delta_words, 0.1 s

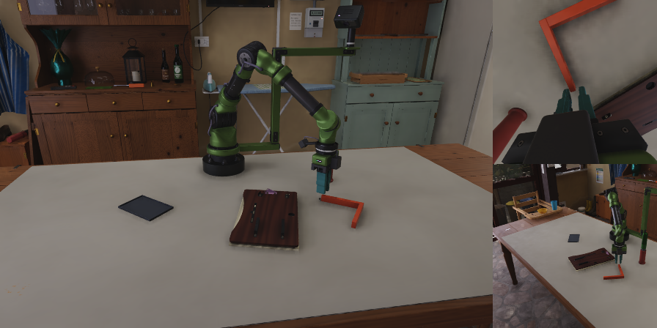R 246 460 969, 0 100 -1, -60 0 -80, 17. Camera 507, 0 36 93, 100 0 0

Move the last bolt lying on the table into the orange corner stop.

R right 1 away 3 ccw 6
